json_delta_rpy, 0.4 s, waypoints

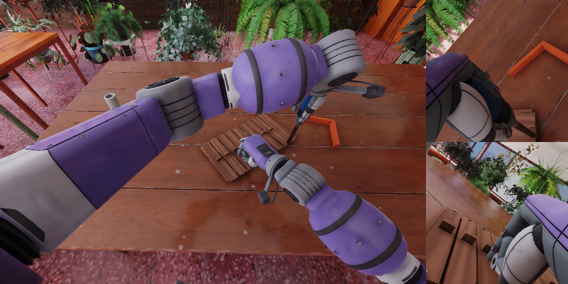R 521 32 27, 39 38 -84, 59 59 54, 0, tips 21 44 81, 18 47 124, 6 44 74, -10 40 66. L 618 -120 148, 0 2 -100, -99 16 0, 27, tips 15 -26 124, 21 -68 125, 5 -67 124, -12 -64 122. Base. Head 17 50. Camera 180 22 474, 61 19 -77, 29 -96 0

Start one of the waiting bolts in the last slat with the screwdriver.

{"right": {"position": {"x": -0.1, "y": 0.0, "z": 0.1}, "thumb": {"thumb_x": 0.0, "thumb_y": 0.1, "thumb_z": 0.0}, "index": {"index_x": -0.2, "index_y": 0.8, "index_z": 0.6}, "middle": {"middle_x": 0.0, "middle_y": 0.0, "middle_z": 0.1}, "ring": {"ring_x": 0.0, "ring_y": 0.3, "ring_z": 0.1}}, "left": {"position": {"x": 0.1, "y": 0.0, "z": 1.6}, "rotation": {"roll": 0.0, "pitch": 0.0, "yaw": 0.1}, "grip": 0.12, "thumb": {"thumb_x": 4.9, "thumb_y": -33.0, "thumb_z": -13.0}, "index": {"index_x": -0.8, "index_y": 21.5, "index_z": -7.7}, "middle": {"middle_x": 0.1, "middle_y": 8.9, "middle_z": -3.8}}, "base": {"forward": 0.0, "left": -0.2, "turn_left": 0.0}}
